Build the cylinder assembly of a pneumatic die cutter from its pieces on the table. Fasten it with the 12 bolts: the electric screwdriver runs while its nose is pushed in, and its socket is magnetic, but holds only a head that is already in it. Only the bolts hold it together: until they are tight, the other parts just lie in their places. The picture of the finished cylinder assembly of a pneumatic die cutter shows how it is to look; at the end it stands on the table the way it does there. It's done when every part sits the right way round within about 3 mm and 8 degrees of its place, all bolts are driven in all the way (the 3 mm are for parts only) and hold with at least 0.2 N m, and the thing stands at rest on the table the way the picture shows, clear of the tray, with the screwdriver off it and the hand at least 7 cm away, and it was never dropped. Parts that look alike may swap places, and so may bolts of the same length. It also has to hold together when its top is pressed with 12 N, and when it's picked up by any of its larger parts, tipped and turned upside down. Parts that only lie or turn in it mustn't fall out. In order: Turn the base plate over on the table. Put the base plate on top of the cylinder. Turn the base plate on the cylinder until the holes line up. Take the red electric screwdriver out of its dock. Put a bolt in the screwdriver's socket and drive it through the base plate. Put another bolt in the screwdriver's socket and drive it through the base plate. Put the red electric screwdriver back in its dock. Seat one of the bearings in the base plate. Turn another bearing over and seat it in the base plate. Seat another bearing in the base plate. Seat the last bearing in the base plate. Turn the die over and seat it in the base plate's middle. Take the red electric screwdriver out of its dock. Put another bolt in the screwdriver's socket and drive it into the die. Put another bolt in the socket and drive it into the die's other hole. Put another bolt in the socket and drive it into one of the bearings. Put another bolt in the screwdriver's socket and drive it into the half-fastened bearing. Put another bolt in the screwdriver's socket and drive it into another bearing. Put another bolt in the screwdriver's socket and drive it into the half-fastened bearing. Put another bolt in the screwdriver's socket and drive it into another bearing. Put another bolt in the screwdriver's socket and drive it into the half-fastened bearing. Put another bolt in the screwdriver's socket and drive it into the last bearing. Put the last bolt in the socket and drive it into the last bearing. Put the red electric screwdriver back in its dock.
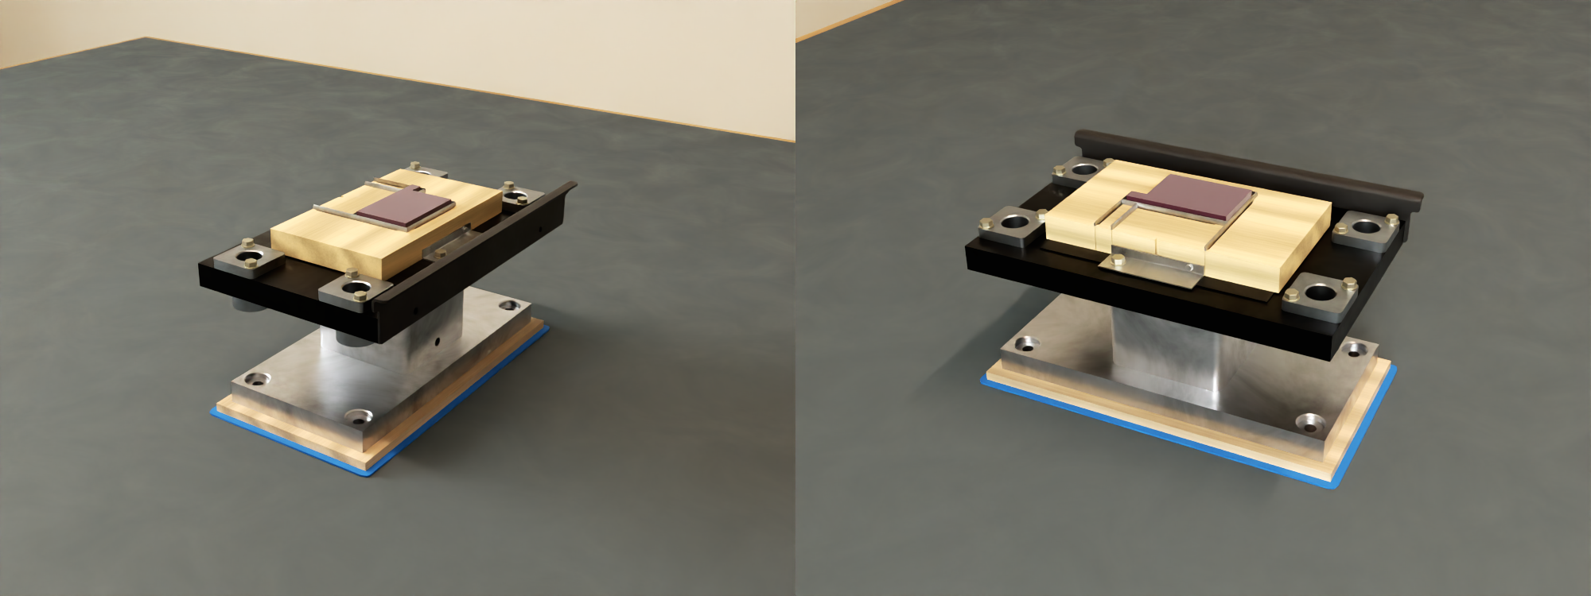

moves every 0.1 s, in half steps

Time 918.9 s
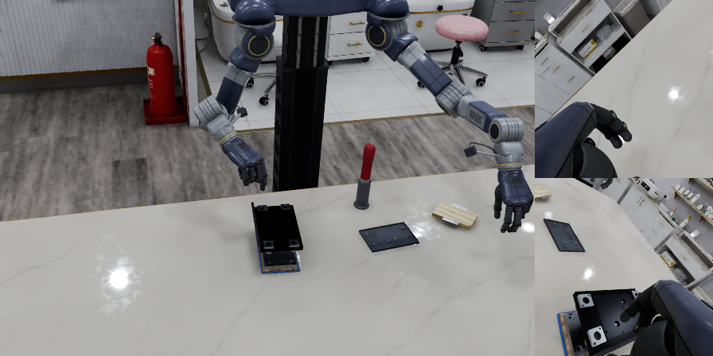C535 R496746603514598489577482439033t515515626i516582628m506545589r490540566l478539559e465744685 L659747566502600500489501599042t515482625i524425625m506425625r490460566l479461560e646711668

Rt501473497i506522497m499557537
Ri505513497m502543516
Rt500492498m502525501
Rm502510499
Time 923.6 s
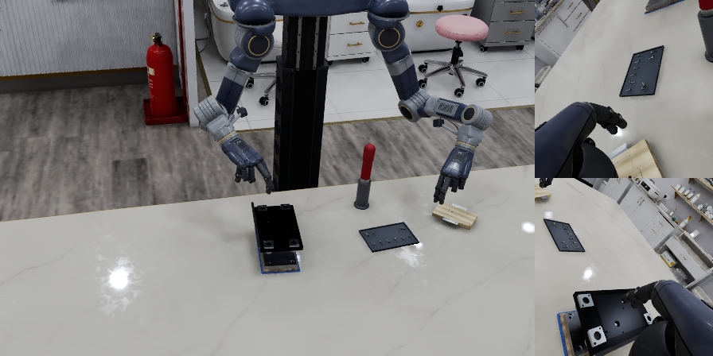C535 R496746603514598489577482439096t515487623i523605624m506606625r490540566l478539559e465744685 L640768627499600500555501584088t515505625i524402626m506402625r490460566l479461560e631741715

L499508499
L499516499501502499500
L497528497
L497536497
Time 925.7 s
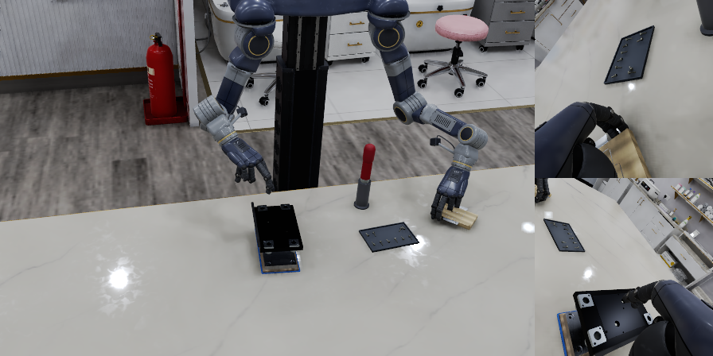C535 R496746603514598489577482439096t515487623i523605624m506606625r490540566l478539559e465744685 L640783625500600500556500583072t515498625i524411626m506412625r490460566l479461560e626743714

Lt500498500i500504500m500505500
Lt500498500i500504500m501500500
Lt500502500i500504500m500499500
Li500500499
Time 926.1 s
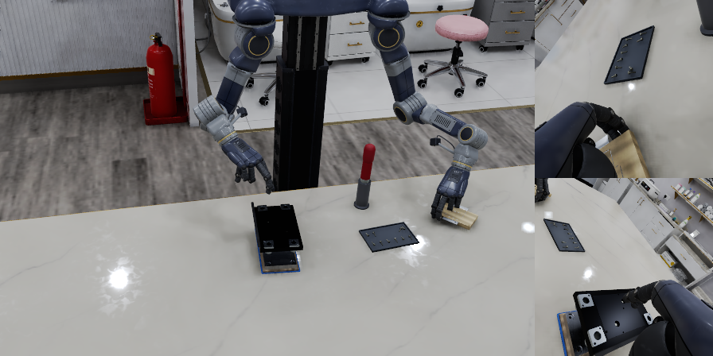C535 R496746603514598489577482439096t515487623i523605624m506606625r490540566l478539559e465744685 L640783625500600500556500583070t515499625i524415626m507413625r490460566l479461560e626743714

Lt500490500i500504500m500506499r500500499l500500499
Lt501476499i499510499m500512498r500500497l500500498
Lt502466497i499516499m500516497l501500497
Lt501469497m499516497r500500497
Lt501468496i499518498m499517497r500500497l501499497
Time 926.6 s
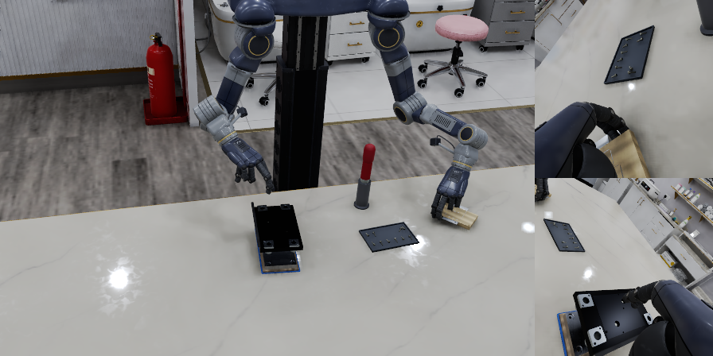C535 R496746603514598489577482439096t515487623i523605624m506606625r490540566l478539559e465744685 L640783625500600500556500583065t515495625i524416625m507416625r490460563l479461557e626743714

Lr500500497
Li499517498r500500497l500500498
Lr500500497l500500498
Ll500500498
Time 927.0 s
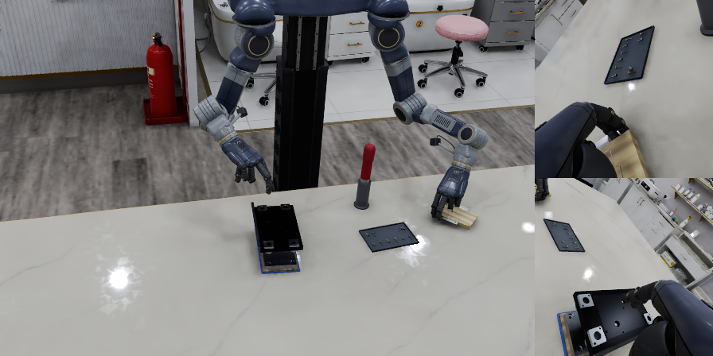C535 R496746603514598489577482439096t515487623i523605624m506606625r490540566l478539559e465744685 L640783625500600500556500583064t515496625i524417625m506416625r490460560l479461554e626743714

Lr500499497l500499498
hold
Ll500499499
Lr499499499l500499499
hold
Lr500499499l500499499
Lr500498499
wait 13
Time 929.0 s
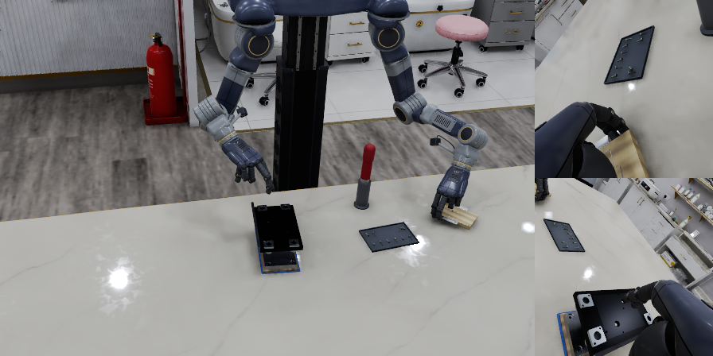C535 R496746603514598489577482439096t515487623i523605624m506606625r490540566l478539559e465744685 L640783625500600500556500583064t515496625i524417625m506416625r490457556l478458551e626743714

L501494501
L501488501
L500478500501500501500
L496470499504498501500
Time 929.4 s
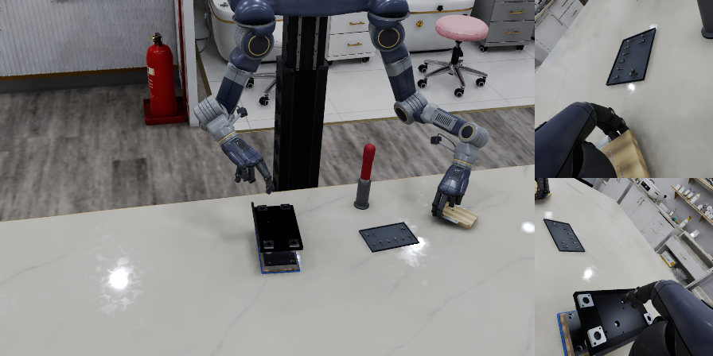C535 R496746603514598489577482439096t515487623i523605624m506606625r490540566l478539559e465744685 L640781625500600500556500583064t515496625i524417625m506416625r490457556l478458551e628742714

L483462491510496507500e530484487
L470456482517494514500
L458458472524490521500
L448462465531486528500
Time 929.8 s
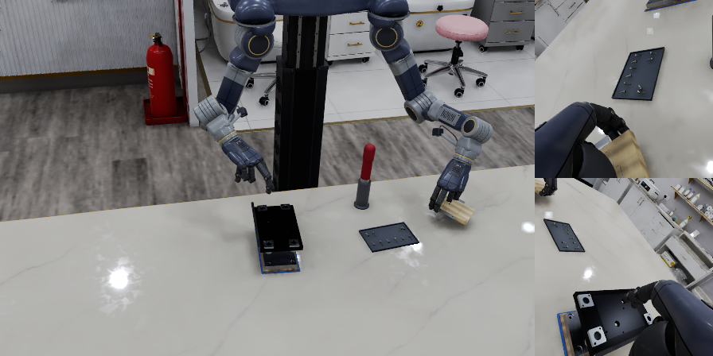C535 R496746603514598489577482439096t515487623i523605624m506606625r490540566l478539559e465743685 L634772622490599512552495585064t515496625i524417625m506416625r490457556l478458551e635738708

L438464460537484534500
L432462457540482537500
L429464457542482537500
Rt500502500i500498500m500498500 L428466456542482537500i498517498
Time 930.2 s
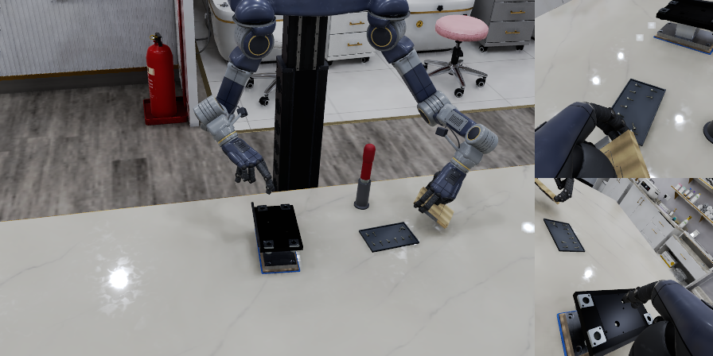C535 R496746603514598489577482439096t515487623i523605624m506606625r490540566l478539559e465743685 L618764613462584538544481588064t515496625i524417625m506416625r490457556l478458551e641731691

R504498504497496497500t500510501i500490501m500489500 L428466456540480537500e497470426
R511498509493492496500t500505502i500497501m500496501 L427468457540480537500
R523496517484482490500t500510503i500495501m500494501r500500498l501500499 L427468460542482537500
R537494526479472484500t500516502i500492500m500492500r500500497l501500497 L427468463542482537500
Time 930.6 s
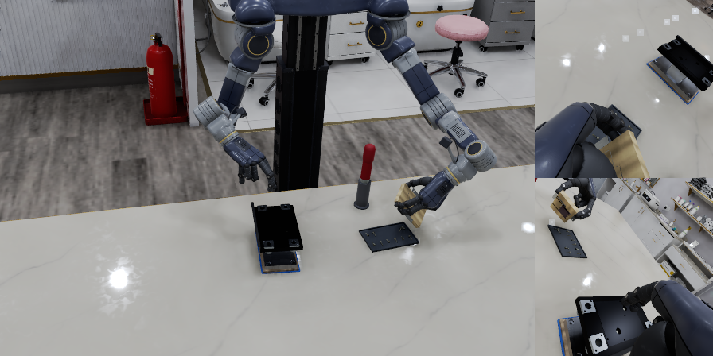C535 R498746604519597484580476446090t515495625i523599626m506600626r490540566l479539559e468745687 L601756604435554554540465584064t514496625i523417625m506416625r490457556l478458551e638725676

R547494530472466480500t501520502i500489501m500489500r500500497 L427472472542482537500
R552494533468460479500r500500497l501500497 L425480481542484537500
R555494535466458477500t500508499i500496500m500495500r500500497l500500498 L422490496544486535500
R556494534468458476500t500505498i500496499m500496499r500500497l500500498 L421498505545488534500
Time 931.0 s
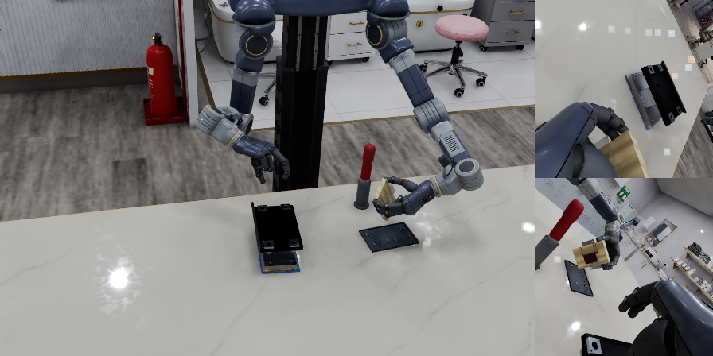C535 R510744610540587471586454478059t516514627i523588627m506589626r490540562l479539555e482748692 L584750600419515557543449575064t514496625i523417625m506416625r490457556l478458551e630726668

R556494534466456474500t499485498i501506499m500506500r500500502l500499503 L421504511545488534500
R555498535465456476500i501508499m500507500l500499503 L424506511542490534500e465526507
R552500533466458477500r500500503 L422508513542490534500t503467496
R551500528470460479500r500500502l500500502 L418506514544490533500
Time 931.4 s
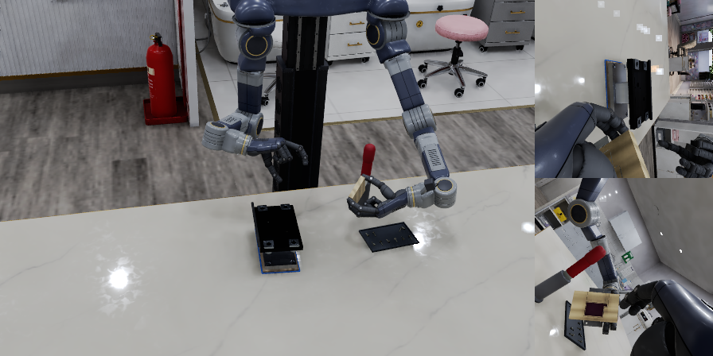C535 R523743617564569467576438519078t515501625i524594626m506594626r490540564l479538558e488749693 L567750601416476549552439559064t514495625i523417625m506416625r490457556l478458551e621732669

R548504520476468482500r500500502 L421504514542490531500
R547512510482476487500 L429504514538490530500
R542518500489486491500l500501501 L448504513531492523500
R537520494494494497500 L466504511520494514500
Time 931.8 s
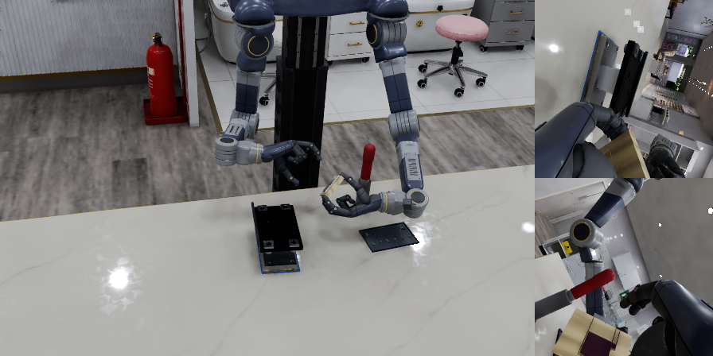C535 R534745619577557471564435542080t515499625i524594626m506594625r490540565l479539559e486749692 L552750603422446532562436545064t514495625i523417625m506416625r490457556l478458551e613738675

R528518494 L483502508510498507500
R517514497
R507506499 L499498501
hold
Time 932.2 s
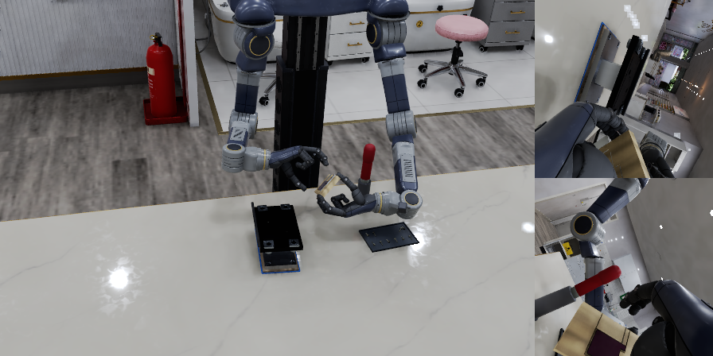C535 R538748618577557471564436543080t515499625i524594626m506594625r490540566l479539560e485749691 L550750604424442529564436542064t514495625i523417625m506416625r490457556l478458551e611739676

hold
hold
R500500503
hold
hold
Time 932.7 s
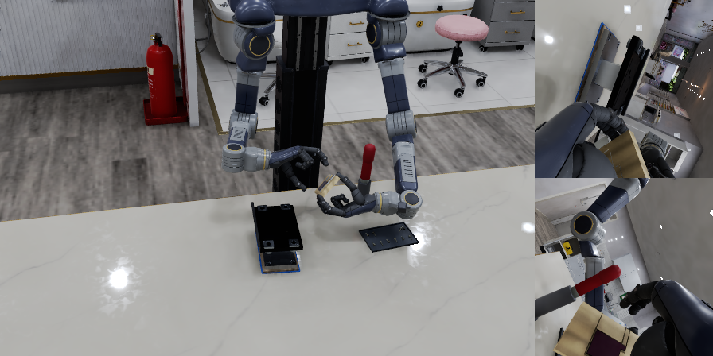C535 R538748618577557471564436542080t515499625i524594626m506594625r490540566l479539560e485749691 L550750604423443529564436543064t514495625i523417625m506416625r490457556l478458551e611739676

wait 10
Lt502468496
hold
R503502500
R508504497497500500500
R517510494
R523514492496500501500
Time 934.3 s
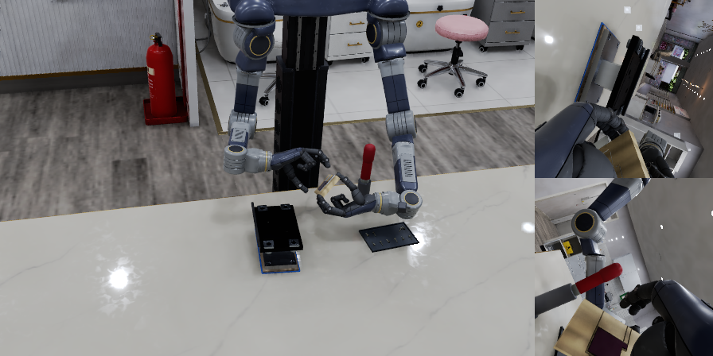C535 R540749616577557471564436543080t515499625i524594626m506594625r490540566l479539560e484749691 L549750604423443529564436543064t514495625i523417625m506416625r490457556l478458551e611739676

R524516493496500501500
R520516497496500501500
R513512499
R508504500
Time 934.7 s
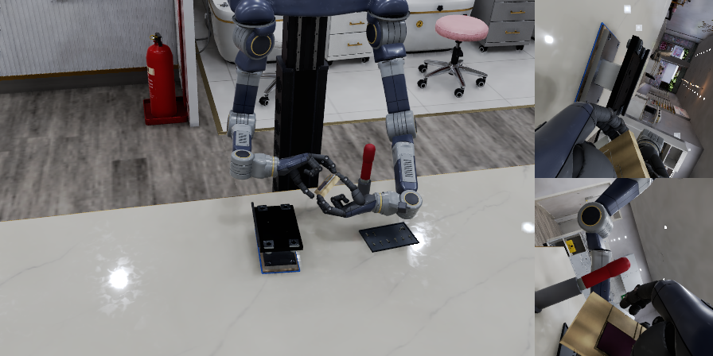C535 R544753615576557469564438545080t515499625i524594626m506594625r490540566l479539560e484749690 L550750604423443529564436543064t514495625i523417625m506416625r490457556l478458551e611739676

R503500500
hold
hold
hold
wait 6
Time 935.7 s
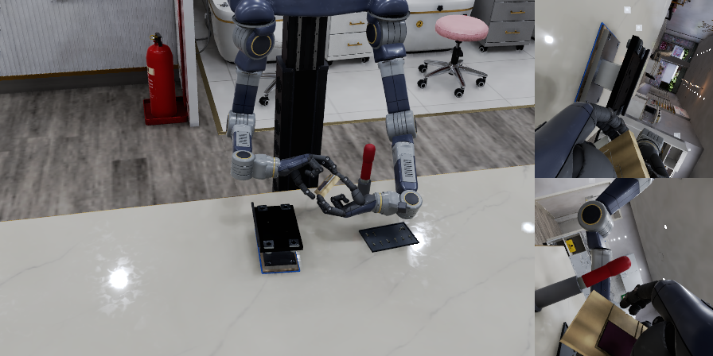C535 R545753615576557469565438545080t515499625i524594626m506594625r490540566l479539560e483749690 L550750604423443529564436543064t514495625i523417625m506416625r490457556l478458551e611739676

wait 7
R503500503
R504500501
R504500501
R504500501
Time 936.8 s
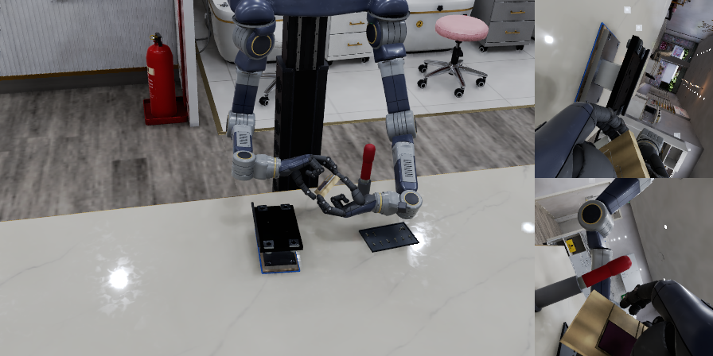C535 R546753614576557469565438545080t515499625i524594626m506594625r490540566l479539560e483749690 L550750604423443529564436543064t514495625i523417625m506416625r490457556l478458551e611739676

R504502501
R503500503
R503498503
Rt500504500i500496500m500495500
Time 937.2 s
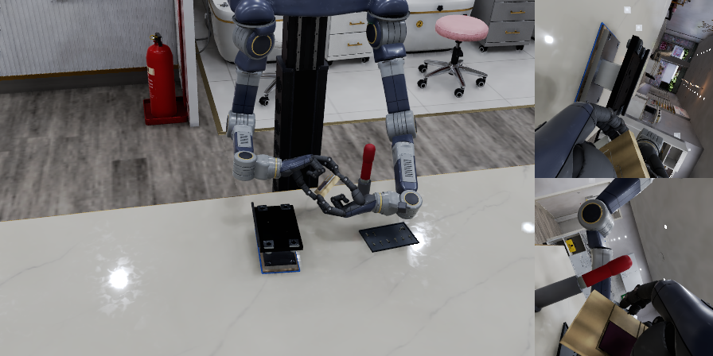C535 R546753614576557469565438545080t515500625i524594626m506594625r490540566l479539560e483749690 L550750604423443529564436543064t514495625i523417625m506416625r490457556l478458551e611739676

R500500503
Rt500504500m500495500 Lt502467496
Rt500504500i500496500m500495500
Rt500504500m500495500
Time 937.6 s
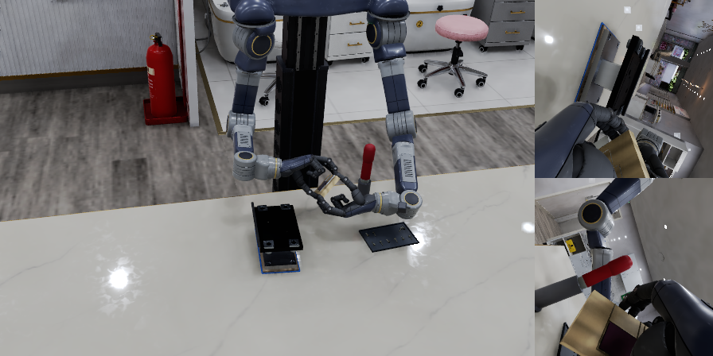C535 R546754614576557469564438545069t515505625i524589626m506588626r490540566l479539560e483749690 L549750604423443529564436543064t514495625i523417625m506416625r490457556l478458551e611739676

Ri500496500m500500499
Ri499500500m500498500
Rt501510500i499497500m500495499r500501498l500500498
Rt501516499i499493500m500491499r500500497
Rt501517499i500492500m500491499l501500497
Rt501517499i500490500m500489499r500500497
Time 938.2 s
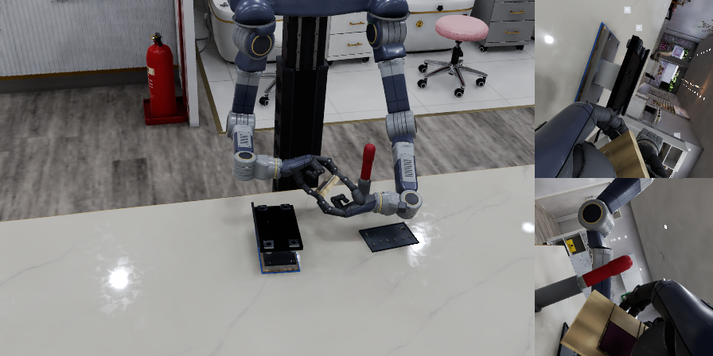C535 R546754614576557469565438545066t515507624i524588626m506588625r491540563l479539557e483749690 L549750604423443529564436542064t514495625i523417625m506416625r490457556l478458551e611739676

Rr500500497l501501497
Rt500517499
Rr500500497l500500498
Rl500500498
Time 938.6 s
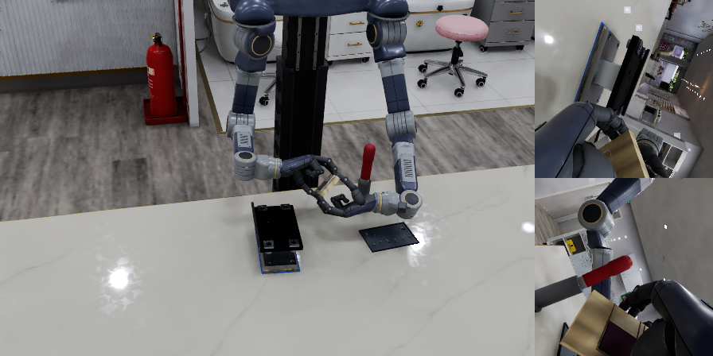C535 R546754614576557469564438545066t515507624i524588626m507587625r491540559l479540554e483749690 L549750604423443529564436543064t514495625i523417625m506416625r490457556l478458551e611739676

Rr499501497l500500498 Lt503467496
Rl500501498
Rl500501498
Rr500501499
Rl500501499
Rr500502499
hold
hold
Lt504467496
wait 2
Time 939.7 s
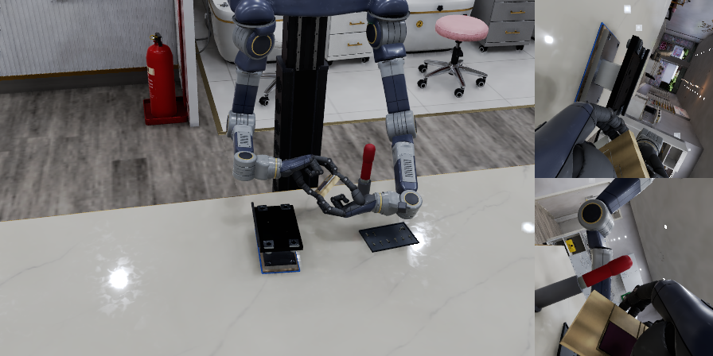C535 R546753614576557469564438545066t515507624i524588626m506587625r490543556l478542551e483749690 L549750604423443529564436543065t514496625i523416625m506416625r490457556l478458551e611739676

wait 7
Rm499489499 Lt503474498i499513499m500513498
Lt501490500i500505500m500505499
Lt500501500i500499500m500499500
Lt500502500i500498500m500498500
Lt500503500i500497500m500497500
Rt501518499 Lt500504500i500496500m500497500
Lt500509500i500487500m500488500r500501502l500501501
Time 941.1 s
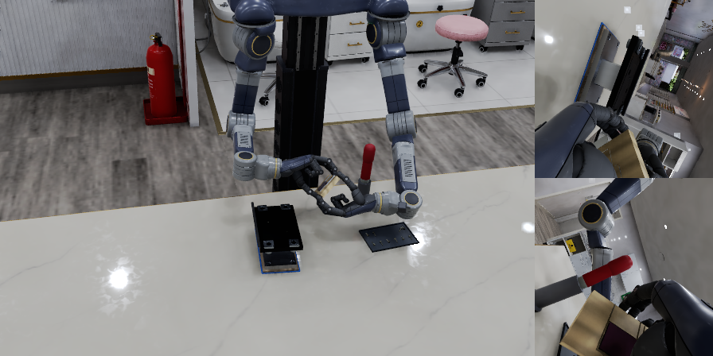C535 R546754614576557469565438545066t515506624i524587626m506587625r490543556l478542551e483749690 L550750604423442529564436542075t514501625i523411625m506411625r490457556l478458551e611739676

Ri500492500 Lt501505500i500489500r500502506l501502505
Lm500493500r500502504l500502504
Lr500501506l501501506
Lr500501505
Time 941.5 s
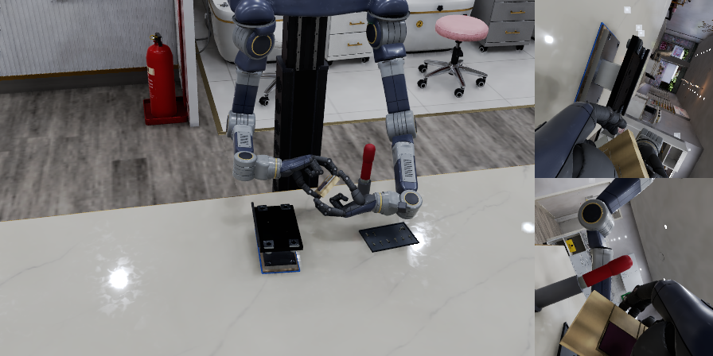C535 R546754614576557469565438545066t515506624i524587626m506587625r490543556l478542551e483749690 L550750604423443529564436542088t515505625i523402625m506402625r490459562l479461557e611739676

Lr500501505l501500504
R500498503t500518499 Lr500500502l500500502
R496496504 L504502501r500500501
R489492506 L508504500
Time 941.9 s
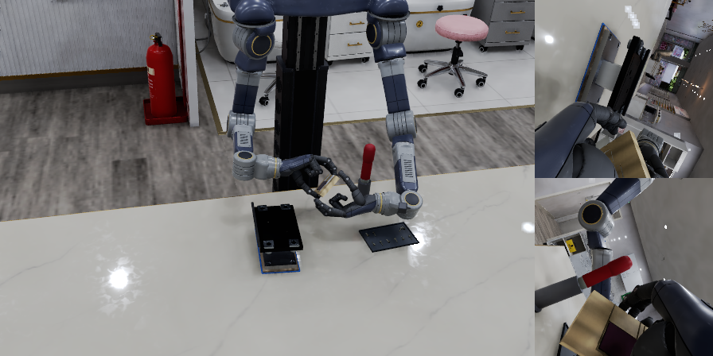C535 R546753615576557469565438545066t515506624i524587626m506587625r490543556l478542551e483749690 L550751604423443529564436542088t515505625i523402625m506402625r490460566l479461559e611739676

R476482501500500506500 L514508497
R462474498503498514500 L520512497
R445464493508494525500e421480457 L527514496497500497500
R435458486513492535500 L537514494492500494500
